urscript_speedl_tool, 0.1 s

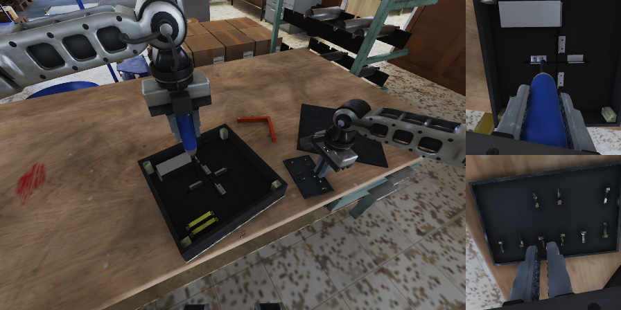R 267 478 360, 0 100 0, -35 0 94, 10. L -100 288 322, 0 100 0, 94 0 35, 31. Base. Head -1 48. Camera 1265, 0 75 67, 100 0 0

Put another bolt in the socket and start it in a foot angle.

speedl(in_tool([0.000, 0.001, 0.015, 0.00, 0.00, -0.09]), a=5) # right
rq_move(232) # right
speedl(in_tool([-0.004, -0.002, 0.030, 0.00, 0.00, 0.00]), a=5) # left
rq_move(254) # left
set_base([0.000, 0.000, 0.00])
set_head([0.00, 0.00])
